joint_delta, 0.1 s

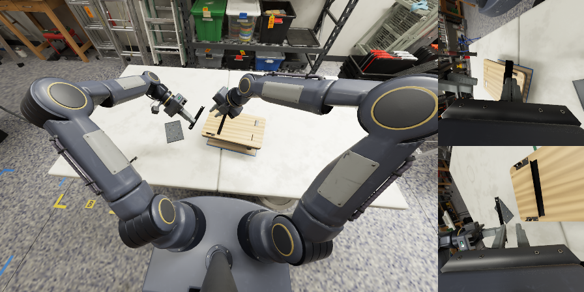R joints -12 32 20 96 -6 34 51, 493 69 233, 23 58 -78, -30 -72 -62, 21. L joints 25 37 21 82 12 78 -19, 479 174 183, -21 -71 -67, 9 67 -74, 0. Torso joints 455. Base. Camera 42 8 694, 52 5 -85, 10 -100 0

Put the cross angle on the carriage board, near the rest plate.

R500498500501500501500500 L474523531489509513471499
